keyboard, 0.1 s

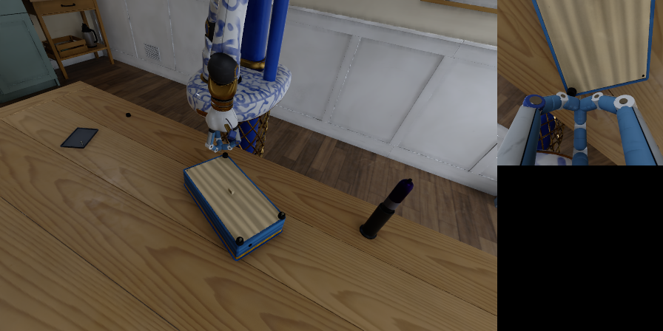R -42 474 578, -1 100 0, -99 -1 15, 0, tips 0 -8 132, 6 4 131, -6 4 131. Base. Camera 577, 6 68 73, 100 -9 0

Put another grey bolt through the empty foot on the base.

> d3 f3 w2
